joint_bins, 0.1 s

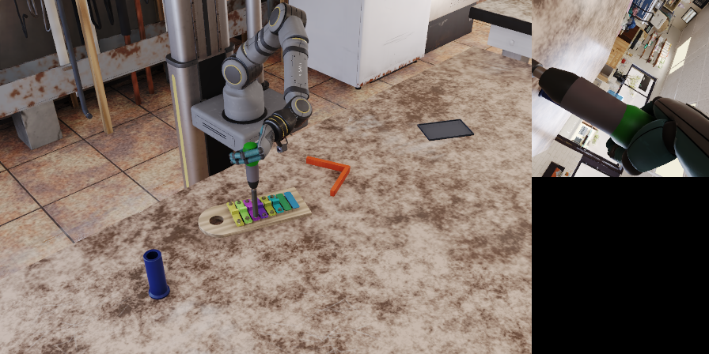R joints -18 39 -49 97 -83 44 54, 467 -361 207, -46 -85 -24, 85 -51 16, 0, tips 12 36 101, 17 40 103, 4 36 101. Torso joints 424. Base. Camera 1393 -1051 967, -62 53 -58, 66 75 -3

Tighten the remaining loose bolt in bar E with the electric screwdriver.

128 128 127 128 127 128 130 0 128 128 128 128 128 128 128 128 128 128 128 128 128
